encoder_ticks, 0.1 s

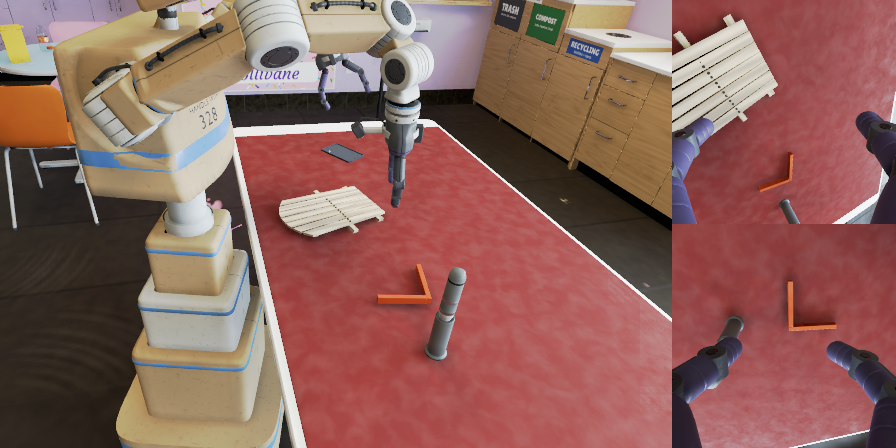R joints 125 11 -127 64 -74 43 50, 497 -214 340, 5 7 -100, 0 100 7, 64, tips 0 -40 146, 0 41 146. L joints 142 45 -118 129 -72 8 -1, 400 293 351, 43 0 -90, 90 13 42, 109, tips 0 63 146, 0 -62 147. Torso joints 530. Base. Camera 378 -978 758, 1 83 -56, 100 3 6
3470,2173,606,2771,1211,2538,2612,64,0,-40,146,0,41,146,3661,2562,707,3521,1233,2139,2032,109,0,63,146,0,-62,147,530,0,0,2048

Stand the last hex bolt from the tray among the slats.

3469,2174,605,2770,1212,2539,2610,64,0,-40,146,0,41,146,3660,2558,707,3520,1233,2139,2033,109,0,63,146,0,-63,147,530,-9,35,2024
